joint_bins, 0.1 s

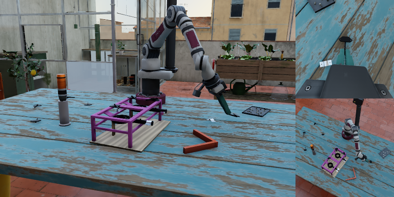R joints -41 49 91 36 51 -128, 276 405 61, -26 47 -84, 88 47 -1, 3. Camera 1343 339 364, -94 -25 -24, -26 97 1

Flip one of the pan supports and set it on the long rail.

123 123 125 94 136 156 17
